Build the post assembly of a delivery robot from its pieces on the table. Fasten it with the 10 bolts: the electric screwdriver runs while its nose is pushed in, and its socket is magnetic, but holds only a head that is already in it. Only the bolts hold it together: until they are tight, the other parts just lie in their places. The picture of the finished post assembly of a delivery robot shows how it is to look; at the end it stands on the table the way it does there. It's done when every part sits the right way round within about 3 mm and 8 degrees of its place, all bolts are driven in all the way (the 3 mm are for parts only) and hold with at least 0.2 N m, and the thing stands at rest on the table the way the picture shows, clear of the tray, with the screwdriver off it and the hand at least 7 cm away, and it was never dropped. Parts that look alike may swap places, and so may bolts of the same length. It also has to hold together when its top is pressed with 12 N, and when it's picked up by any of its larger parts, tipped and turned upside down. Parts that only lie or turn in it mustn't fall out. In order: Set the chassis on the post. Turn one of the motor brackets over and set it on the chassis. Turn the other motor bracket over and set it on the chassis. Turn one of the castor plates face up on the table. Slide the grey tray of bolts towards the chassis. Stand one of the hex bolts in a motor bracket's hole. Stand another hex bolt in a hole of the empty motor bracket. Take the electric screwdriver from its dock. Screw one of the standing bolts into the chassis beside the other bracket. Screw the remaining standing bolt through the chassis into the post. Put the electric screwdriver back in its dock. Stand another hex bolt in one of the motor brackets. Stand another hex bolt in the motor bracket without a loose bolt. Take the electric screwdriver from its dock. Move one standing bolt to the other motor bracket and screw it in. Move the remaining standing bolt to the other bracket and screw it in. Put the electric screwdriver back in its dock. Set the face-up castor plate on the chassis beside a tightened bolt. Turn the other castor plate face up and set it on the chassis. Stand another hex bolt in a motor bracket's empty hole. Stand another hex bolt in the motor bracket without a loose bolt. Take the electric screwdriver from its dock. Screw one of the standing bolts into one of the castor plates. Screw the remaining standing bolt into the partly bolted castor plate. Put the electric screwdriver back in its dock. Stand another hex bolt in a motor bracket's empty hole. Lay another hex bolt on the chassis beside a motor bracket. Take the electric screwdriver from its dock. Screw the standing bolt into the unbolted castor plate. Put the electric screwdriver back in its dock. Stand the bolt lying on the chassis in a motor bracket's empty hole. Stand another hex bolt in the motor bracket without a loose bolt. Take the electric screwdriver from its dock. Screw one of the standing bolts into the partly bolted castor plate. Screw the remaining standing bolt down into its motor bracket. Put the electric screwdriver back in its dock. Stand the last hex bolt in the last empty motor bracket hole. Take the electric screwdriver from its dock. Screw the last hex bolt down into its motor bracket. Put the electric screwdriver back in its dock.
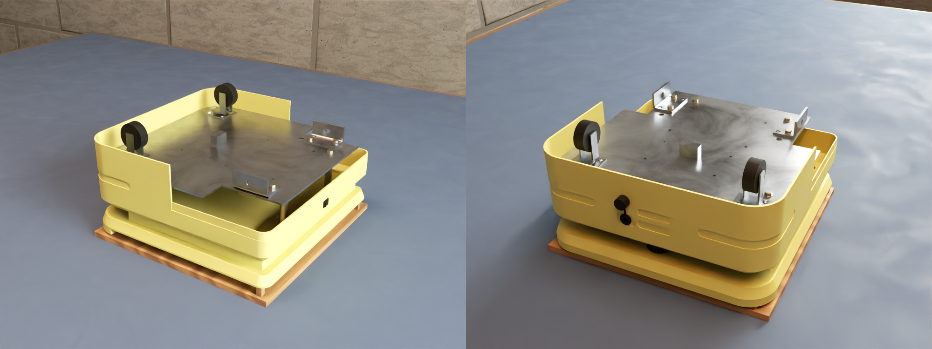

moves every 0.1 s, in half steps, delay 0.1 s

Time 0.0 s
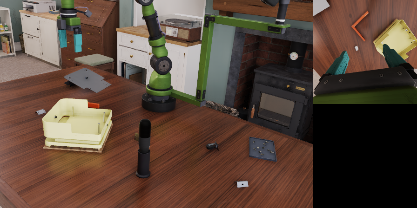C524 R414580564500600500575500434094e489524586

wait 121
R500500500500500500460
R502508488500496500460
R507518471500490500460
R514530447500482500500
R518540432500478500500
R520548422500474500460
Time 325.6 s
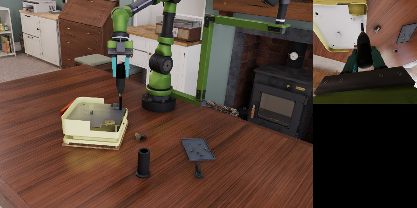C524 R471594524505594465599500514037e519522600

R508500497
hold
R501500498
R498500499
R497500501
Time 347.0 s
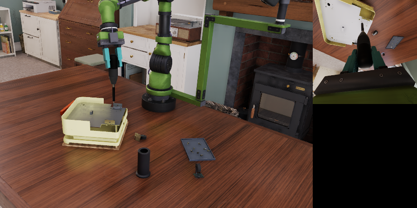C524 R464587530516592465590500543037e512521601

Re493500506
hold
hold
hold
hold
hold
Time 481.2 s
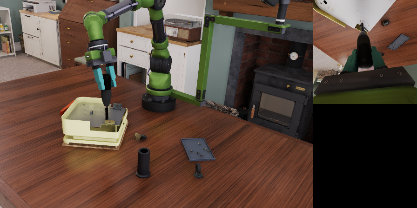C524 R463596496524593473575500567037e500526568

hold
R501506498
R501498498
R500486500
R502476501
R502468501
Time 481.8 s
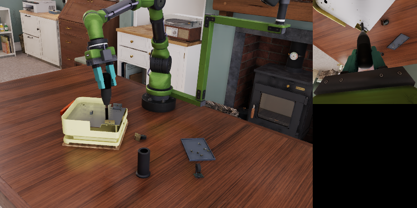C524 R463594496524593473575500567037e500526568

R500470500
R498478499
R500486500
hold
hold
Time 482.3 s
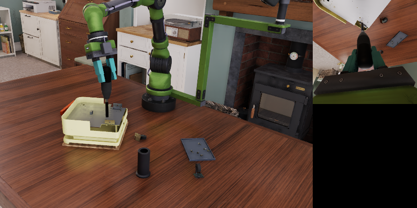C524 R463589496524593473575500567037e500525569

hold
Re492500505
hold
hold
hold
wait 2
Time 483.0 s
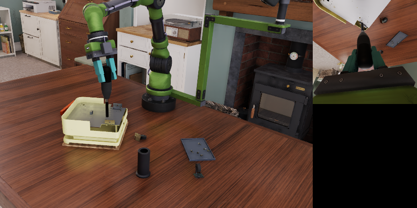C524 R463589496525593473575500567037e499525570

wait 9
R501494496
R510480487500502500500
R524472471
R543476446500504500500
R556486427500506500500
R563494419500506500500
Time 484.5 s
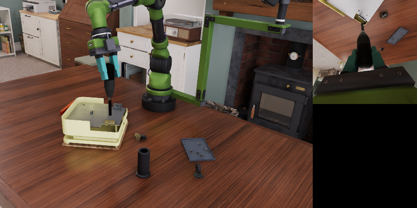C524 R468585490524593473576499565037e500526568

R566496418500506500500
R567498416500508500500
R564500418499508502500
R564502418499506502500
R562504419500506500500
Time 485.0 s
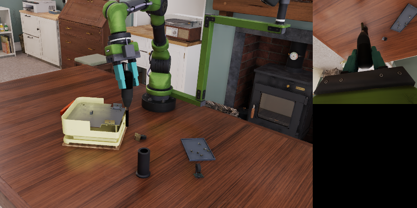C524 R485584468522594472580499560037e502531555

R560512422498506499500
R551528436498506499500
R529558464
R507582488
R498586499
